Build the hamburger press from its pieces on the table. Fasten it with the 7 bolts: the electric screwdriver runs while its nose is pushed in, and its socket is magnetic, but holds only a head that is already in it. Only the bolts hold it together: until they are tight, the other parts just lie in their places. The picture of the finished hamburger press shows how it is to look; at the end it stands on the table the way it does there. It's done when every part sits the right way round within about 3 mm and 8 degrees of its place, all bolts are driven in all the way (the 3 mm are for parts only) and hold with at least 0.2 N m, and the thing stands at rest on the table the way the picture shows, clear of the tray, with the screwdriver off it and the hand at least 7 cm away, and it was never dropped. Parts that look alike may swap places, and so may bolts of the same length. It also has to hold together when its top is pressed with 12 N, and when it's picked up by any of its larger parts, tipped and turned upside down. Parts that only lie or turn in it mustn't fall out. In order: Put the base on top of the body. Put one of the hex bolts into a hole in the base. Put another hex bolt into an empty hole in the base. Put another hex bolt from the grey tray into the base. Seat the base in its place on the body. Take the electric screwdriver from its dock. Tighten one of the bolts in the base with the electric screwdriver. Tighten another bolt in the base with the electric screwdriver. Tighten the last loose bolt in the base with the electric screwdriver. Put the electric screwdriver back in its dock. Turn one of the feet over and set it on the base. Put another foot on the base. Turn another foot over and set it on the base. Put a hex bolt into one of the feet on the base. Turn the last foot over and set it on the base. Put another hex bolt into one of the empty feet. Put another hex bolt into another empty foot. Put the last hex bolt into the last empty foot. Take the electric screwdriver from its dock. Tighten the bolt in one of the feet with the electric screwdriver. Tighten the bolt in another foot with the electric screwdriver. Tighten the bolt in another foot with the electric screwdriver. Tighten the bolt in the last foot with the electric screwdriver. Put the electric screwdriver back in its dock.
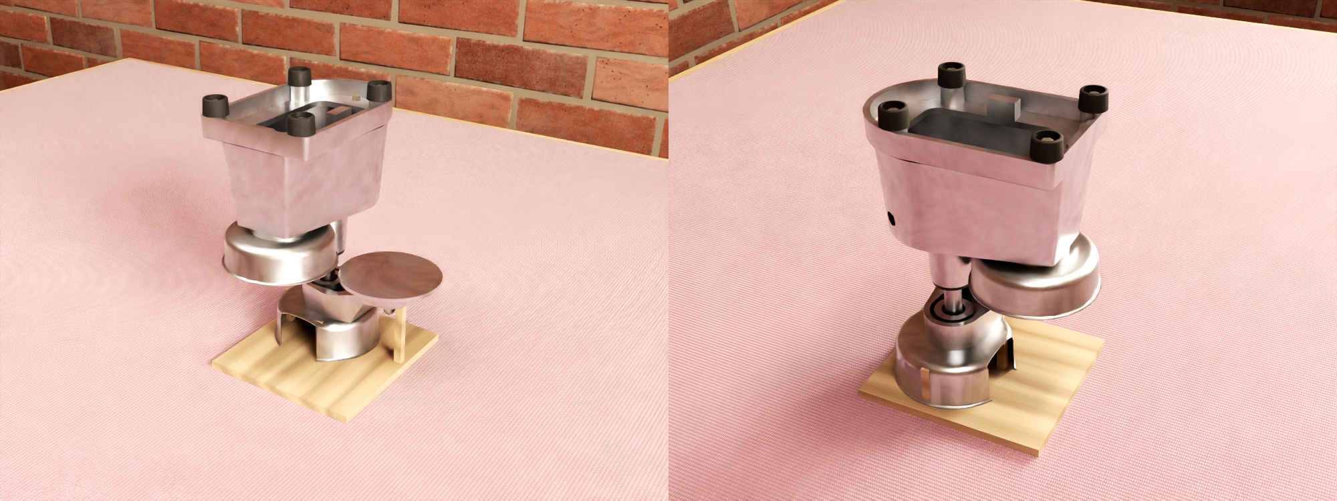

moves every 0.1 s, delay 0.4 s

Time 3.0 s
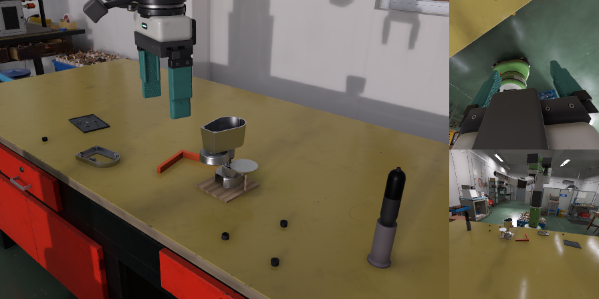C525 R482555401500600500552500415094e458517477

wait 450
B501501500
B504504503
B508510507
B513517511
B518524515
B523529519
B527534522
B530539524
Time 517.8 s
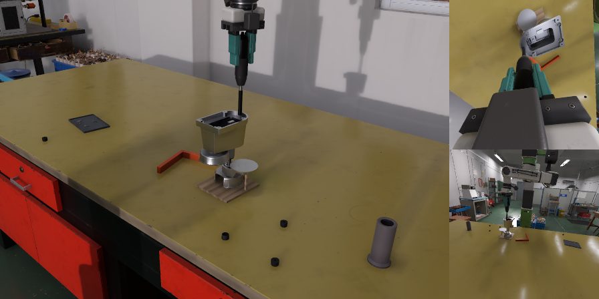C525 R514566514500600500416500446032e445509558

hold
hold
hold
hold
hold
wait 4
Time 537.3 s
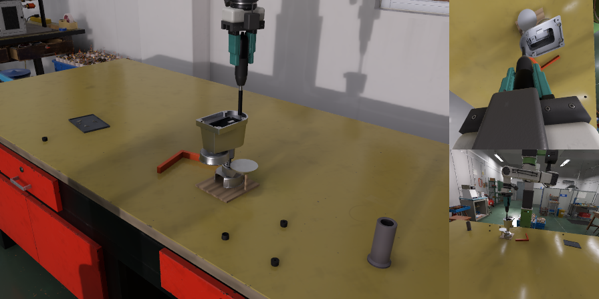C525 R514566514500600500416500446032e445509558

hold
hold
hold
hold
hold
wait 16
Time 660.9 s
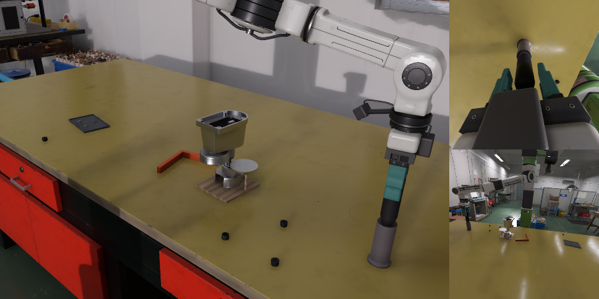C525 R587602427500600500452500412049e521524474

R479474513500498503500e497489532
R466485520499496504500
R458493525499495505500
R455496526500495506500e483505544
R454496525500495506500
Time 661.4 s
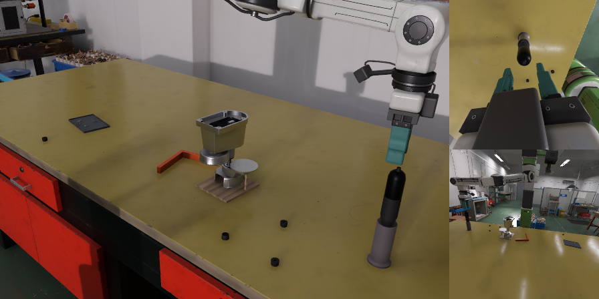C525 R582585429499600500454500411045e522518484

R454495526500495506500
R454496528500495506500e478505539
R454496528500495506500
R454497528500494506500
R455498528500494506500e472506534
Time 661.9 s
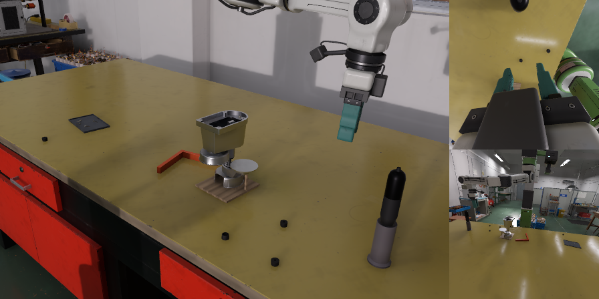C525 R559582443491600499462496407045e513520508

R455498527500495506500
R454497526500495506500
R453497526499495505500e466505530
R454497527499495505500
R454497527500495506500
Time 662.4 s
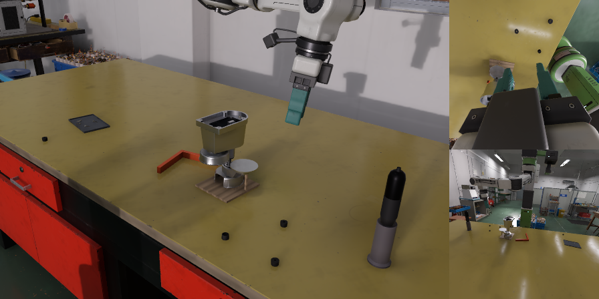C525 R536580458482598498472493404045e499523527

R454500526500495506500e461502525
R454503525500495506500e461489526
R455504526500494506500e459486525
R456506527500495506500
R456508527499495506500
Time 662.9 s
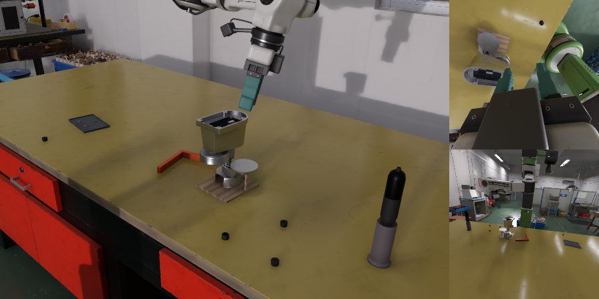C525 R511579472474596495482490402045e479525542

R457510526499495505500e449500516
R457511526500495505500
R458512526500495506500
R458513526500495505500
R458516526500495505500
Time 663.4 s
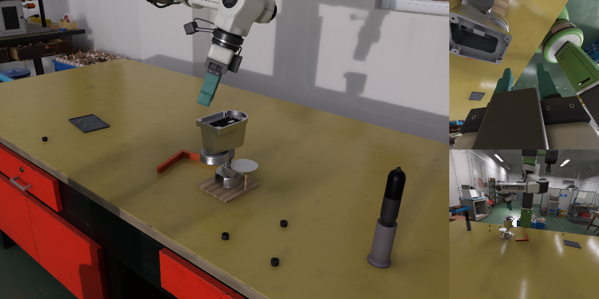C525 R488583487465593492492488401045e454522554

R458517526500495505500
R458518525500495505500e452492498
R458516524500495505500
R459515524501495505500
R460516525500495505500e456497488
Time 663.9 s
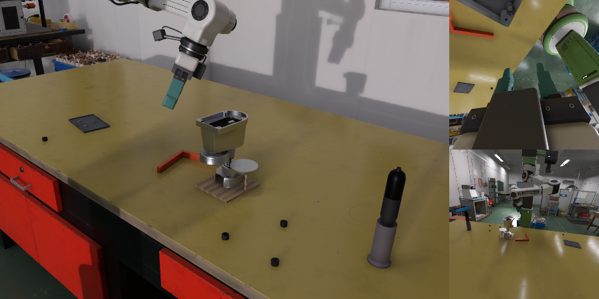C525 R466591501458590488503488401045e425521556

R460518526500495505500
R459519525500495505500
R458518525500495505500
R458516525500495505500
R458515526501495505500
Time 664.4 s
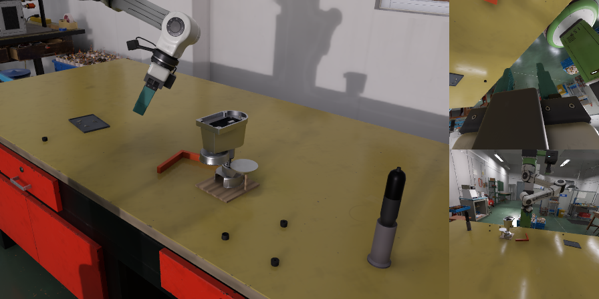C525 R444600514452586483513488402045e401518552

R459515527500495505500
R459516527500495505500
R458515526500495505500e480501487
R458514525501495505500e478507483
R459515525501495505500e480513482
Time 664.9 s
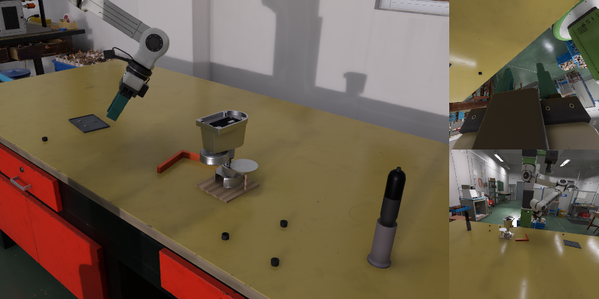C525 R422609528446581478524490403045e386514545

R459517525500495505500
R458517525500495505500e490512488
R458516525500495505500e491516487
R459517525500495505500
R460517525501495505500e499517493
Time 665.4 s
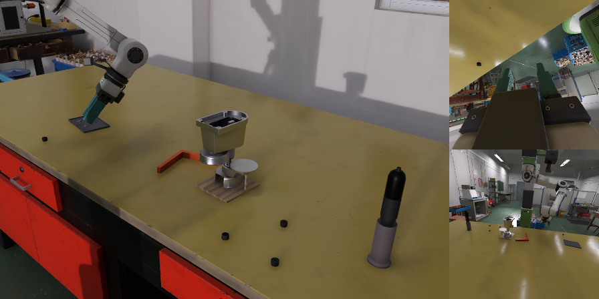C525 R400618542441576472534492406045e376518538

R461516525501496505500e501519492
R460516524500496504500
R459517525500495504500
R459517526501495505500
R459517525501496505500e520525503
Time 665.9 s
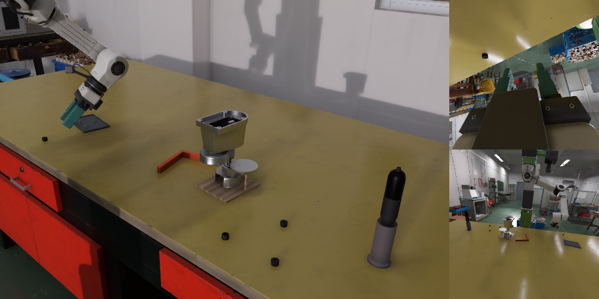C525 R378626555437570466543495410045e374527533

R465517521501497504500
R477517514501498503500
R489513509501499502500
R496507504
hold
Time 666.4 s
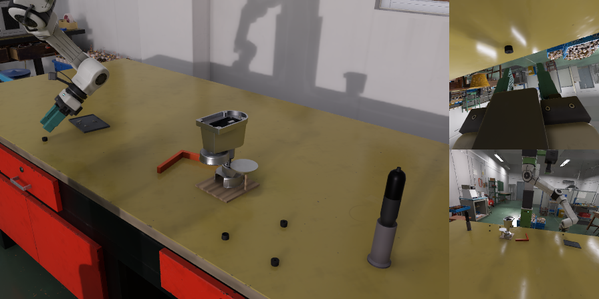C525 R356636568435565460552499414045e383538534

R501500501
hold
hold
hold
hold
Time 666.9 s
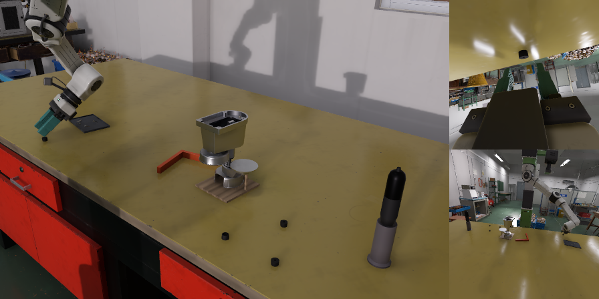C525 R353639570435564460552500415045e389542535

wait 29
R500500500500500500484
R501505499
R503512497
R504515497
R503513499
R502508500
hold
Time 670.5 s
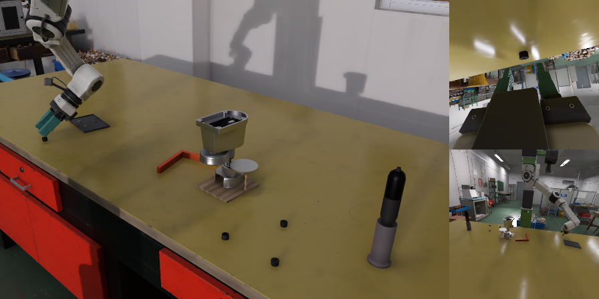C525 R354641570435564460552500415045e391544535

hold
R500501500500500500481
hold
hold
hold
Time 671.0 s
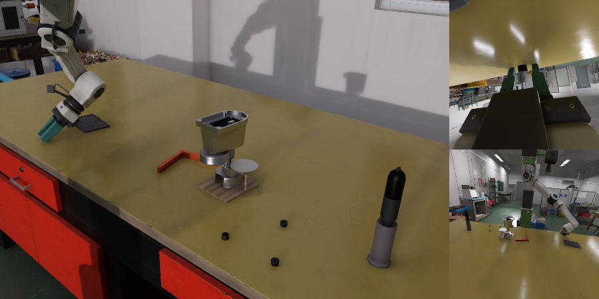C525 R355645569435564460553500415030e396548535

hold
hold
hold
R499501500503501496500
R499501500505500492494
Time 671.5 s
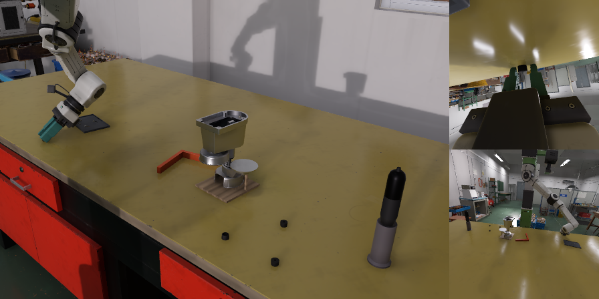C525 R355645569435564459553500415017e396548536

R499500500508500488500
R499500500509500486500
R499500500510500484500
R499500500510500484500
R500500500510500484500e469491474
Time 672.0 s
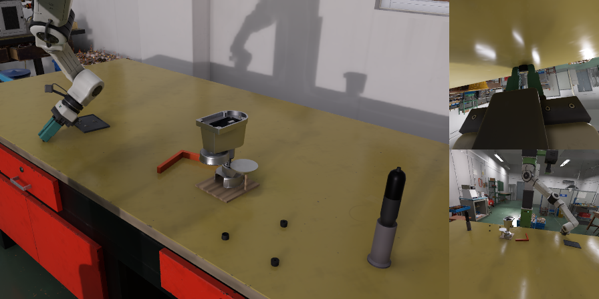C525 R355645569440570463553500415016e386544532

R500500499510500484500
R499501499510500484500
R499501500510500484500
R499501500510500484500
R499501500510500484500
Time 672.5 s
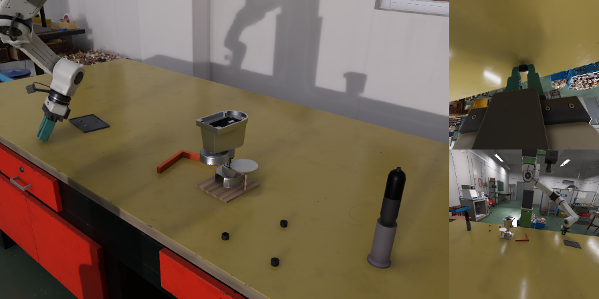C525 R355645569463590477552500415016e367538519

R500502500510500484500
R501502500509500484500
R501502500510500484500
R501502500510500485500
R500502500509500487500
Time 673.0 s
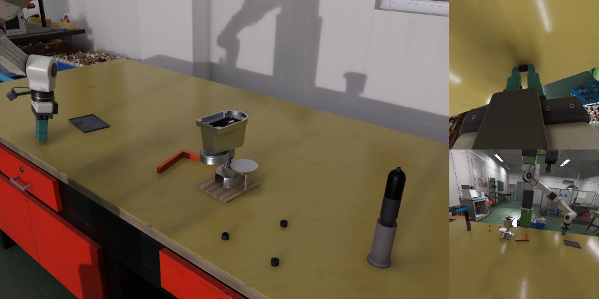C525 R354646569491599494552500415016e359542503

R500502500507500489515
R500501500504500494514
R500501500501500498500
hold
hold
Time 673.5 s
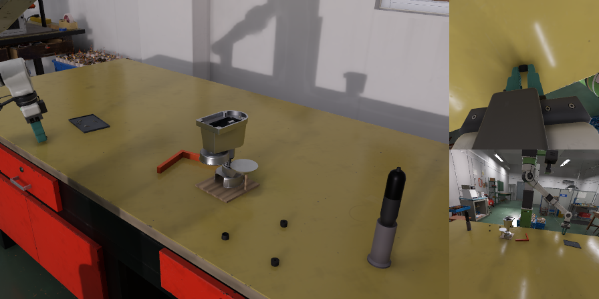C525 R354646570518598511552500415016e360550492

hold
hold
R500500499498500504500e496493503
R500499499495500508500
R499498499493500512500
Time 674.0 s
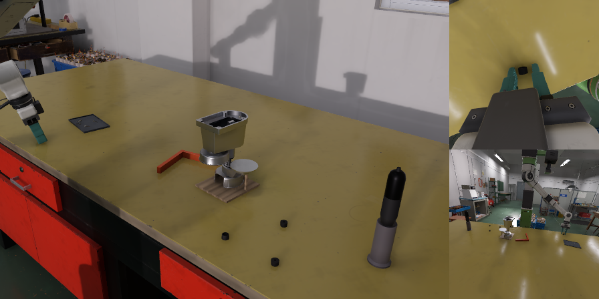C525 R354647570522597513552500415030e361550492

R498498499491500515500
R498498499490500516500
R499498499489500516500
R499498499489500517500
R499498499490500517500
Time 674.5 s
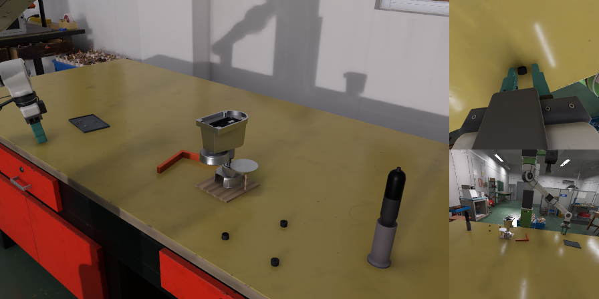C525 R354646569509599506552500415030e359545497

R499498499490500517500
R499498500489500517500e518494534
R499498500489500516500
R499497500490500516500
R499498500490500517500
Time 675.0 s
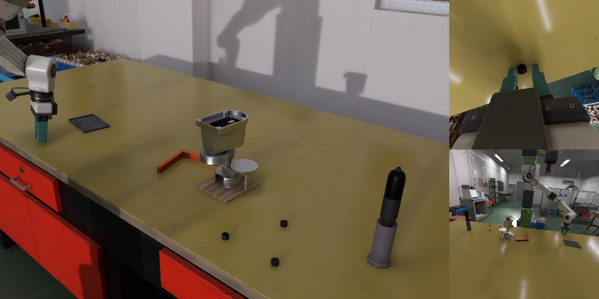C525 R353646569479597487552500415030e363539511

R501499500489500517500
R501499500490500515500
R500499500492500512500
R499499500496500507500
R500499500498500503500
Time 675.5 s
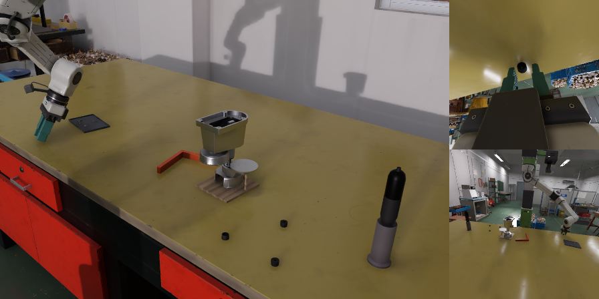C525 R353645569451582470552500415030e377541528

hold
R501500499500500500500
R500500499
hold
hold
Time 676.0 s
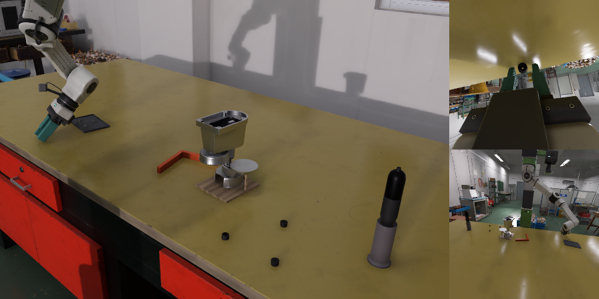C525 R353644569440571463552500415030e386544533

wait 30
R499500501500502500500
R499502501500505500481
R499502501500505500500
R500501500500503500500
hold
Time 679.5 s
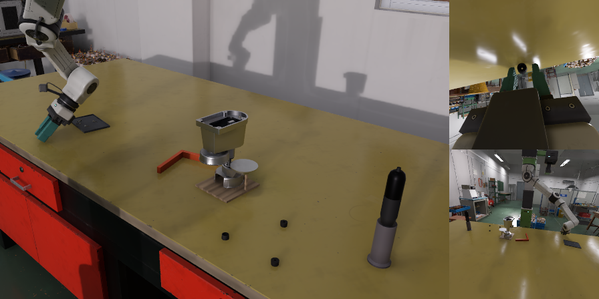C525 R353645569440571463552500415030e386544532

R500500500
hold
hold
hold
R500500500500500500494
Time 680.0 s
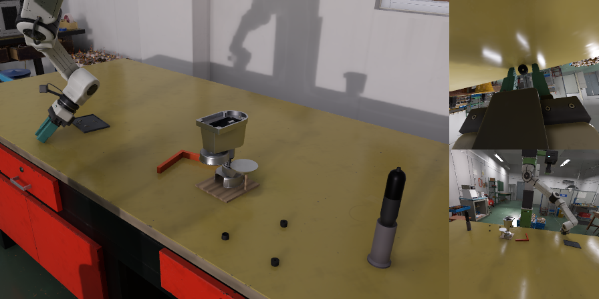C525 R352645569438571467547500412021e385544532

R500500500502500498500
R500500500504500494500
R500501500505500489500
R499501500507500487500e474489484
R499501500508500485500
R500501500508500485500
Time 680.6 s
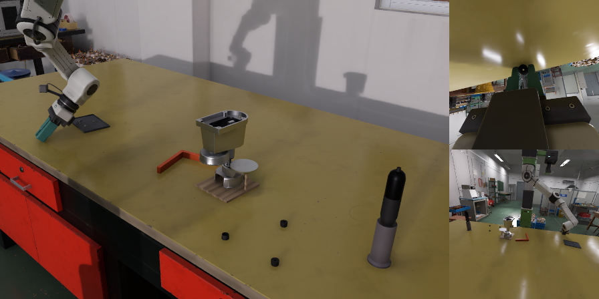C525 R352645569439572468547500412016e382542530

R500501500508500485500
R500501500508500485500
R500501500508500485500
R500501500509500485500
R501501500509500484500
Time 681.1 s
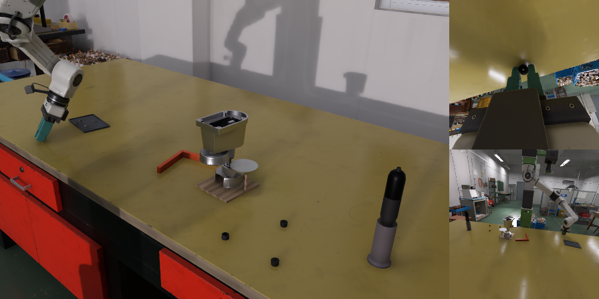C525 R352646569459589478547500412016e368538520

R501501500508500484500
R501502500507500487500
R500501500507500489515
R500501500505500493512
R500500500502499497500
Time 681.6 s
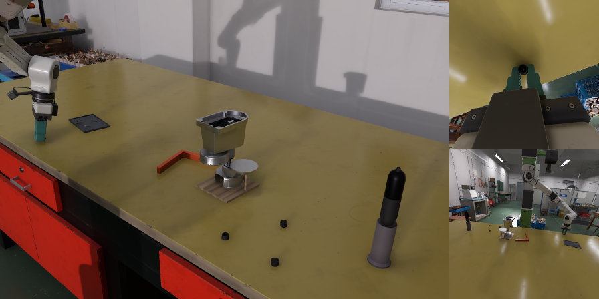C525 R353647569486599492547499412016e360541506

hold
R500500499
hold
hold
hold
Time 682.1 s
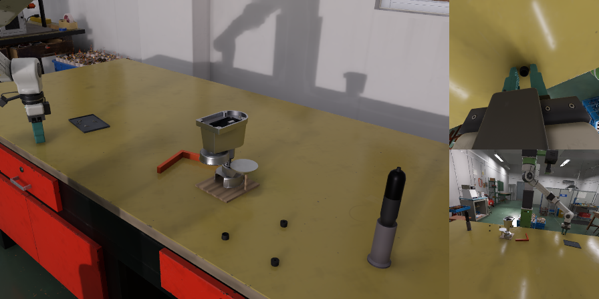C525 R353647570500600500547500412028e359544500

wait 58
R500500500500500500483
hold
hold
hold
hold
hold
hold
hold
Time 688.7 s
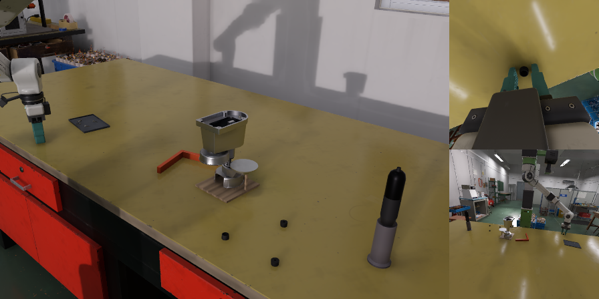C525 R353647569500600500547500412026e359544500

R500497500500500500494
R501488500500501500500e493490498
R506479498500502500500
R519475493500505500500
R533475487500509500500
R541475484499511499500e486482487
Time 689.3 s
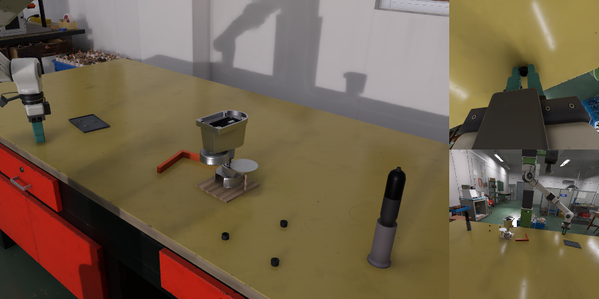C525 R353646569500600500547500412016e358542500

R542476483499512499500
R542477484499512500500
R542476485500512500500
R542476485500512499500
R542475484499512499500e496485504
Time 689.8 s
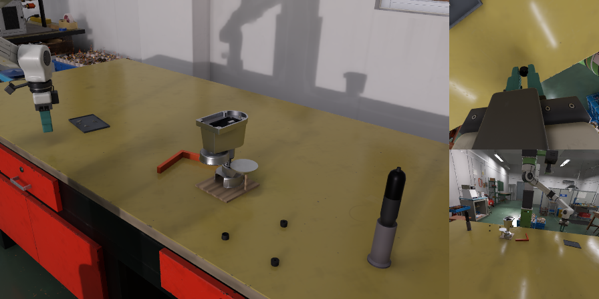C525 R367633564500600500535500406016e351533493

R543476483499512500500
R543476483499512500500
R544477483500512500500
R544478483500512500500
R544479483500511500500
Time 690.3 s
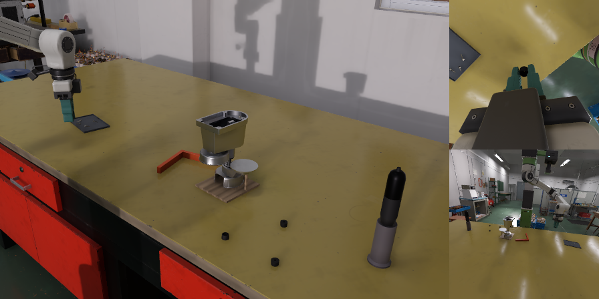C525 R389621555500600500513500401016e348525494

R543478483499511499500
R543478482499512499500
R544478482500512500500
R544477483500512500500
R544477484500512500500
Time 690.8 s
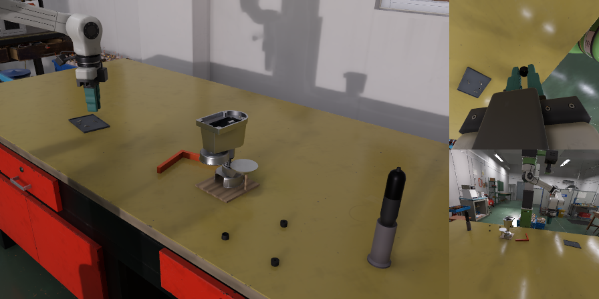C525 R412609546499600500492500400016e350522501

R544478483499512500500
R545479483499512500500
R544481482500512500500
R544483482500512500500
R545487482500512500500
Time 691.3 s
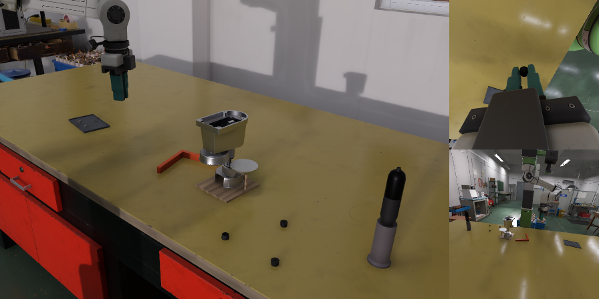C525 R435597537500600500470500405016e359521518

R547492481500513499500
R548498481500512499500e554509535
R548502481500512500500
R548505481500512500500
R548505480500512500500
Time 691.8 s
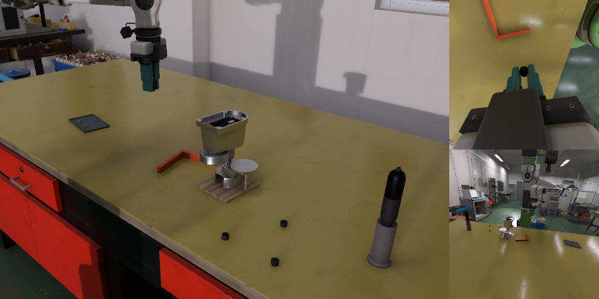C525 R459588527499600500450500414016e380525538

R549504480500512500500
R549503480500512499500
R549503480500512499500
R548503481500511499500
R547504481500511500500
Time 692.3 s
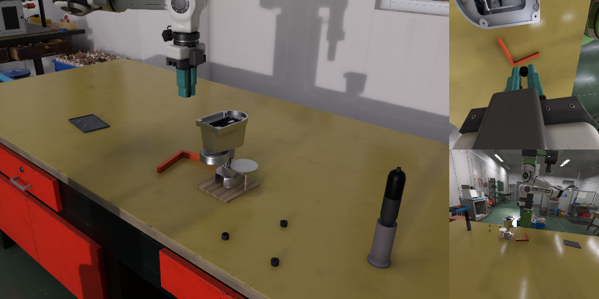C525 R484590517499600500432499427016e413531551

R543505483500511499500
R530510488500508499500
R515513494500504499500
R505509498
hold
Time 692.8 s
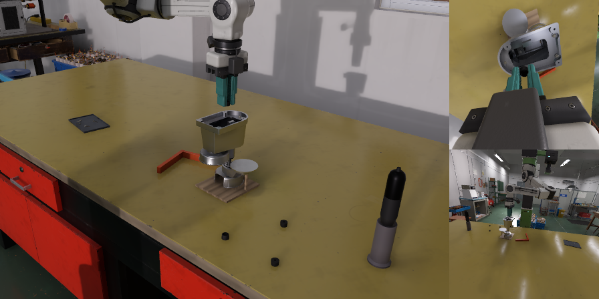C525 R510592506499600500418499443016e444534551

hold
hold
hold
hold
hold
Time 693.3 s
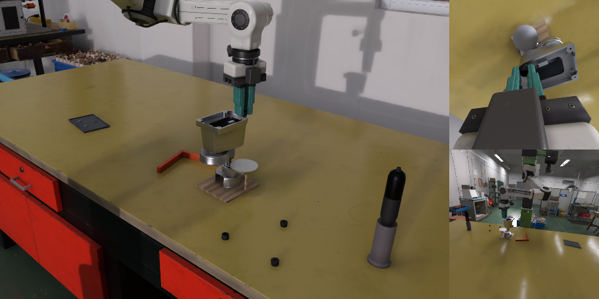C525 R516596504500600500415500448016e448536550

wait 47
R500502500
R500505500
R500506501
R500504501
R500503500
R500503500500500500514
R500502500500500500508
hold
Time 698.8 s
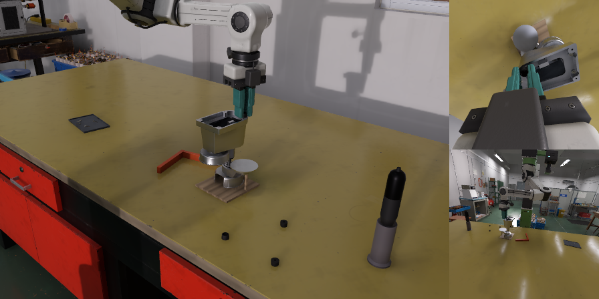C525 R516598504500600500415500448016e447537550

hold
hold
hold
hold
hold
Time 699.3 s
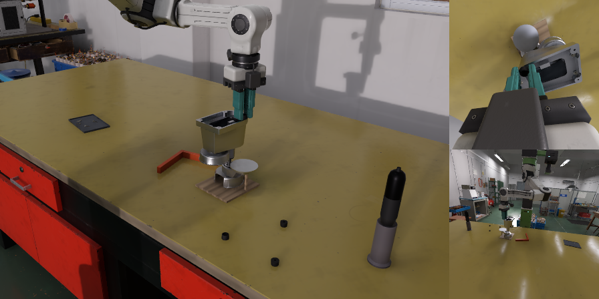C525 R516599504500600500415500448024e447537549

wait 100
R500494499
R500484498500501500500
R504478491500505500522
R513481478500513500500e529487499
R519488464500521500500
R521494456500526500500
R515503453500528500500
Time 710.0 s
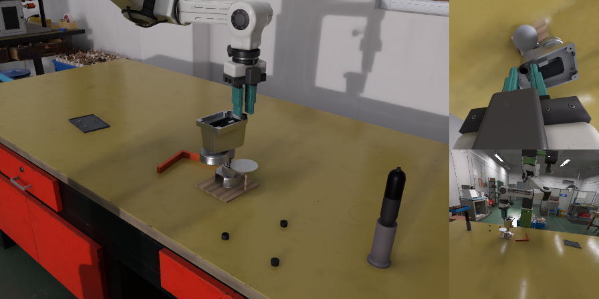C525 R517593503500600500413500450024e449535550

R505516455500528500500
R498527458500527500500
R495532461500526500500
R494533462500526500500
R492534463500526500500
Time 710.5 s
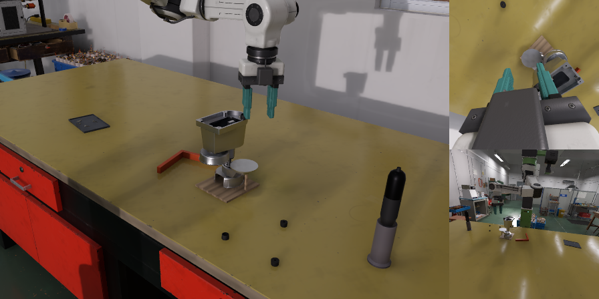C525 R524593481500600500400500494046e471533543

R489536466499526499500e518511481
R484538469499526499500
R480538472500526500500
R477539474500526500500
R476539476500525500500
